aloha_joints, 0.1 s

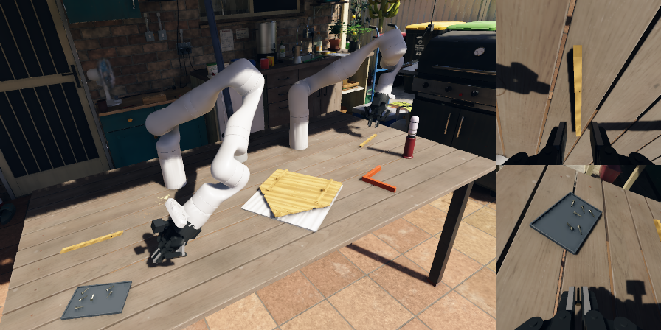R joints 34 65 53 93 -2 49 -77, 523 -496 63, -17 -69 -70, -95 -6 30, 6. L joints -40 62 71 96 -54 94 17, 212 691 90, 13 -40 -91, 95 31 0, 26. Camera 1196 -536 641, -80 39 -46, 47 88 -7
[-0.692, 1.074, 1.237, 1.681, -0.950, 1.645, 0.299, 0.30, 0.601, 1.128, 0.917, 1.617, -0.041, 0.855, -1.341, 0.07]

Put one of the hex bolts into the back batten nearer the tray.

[-0.692, 1.074, 1.237, 1.681, -0.950, 1.645, 0.298, 0.30, 0.645, 1.046, 0.858, 1.675, -0.019, 0.852, -1.248, 0.04]
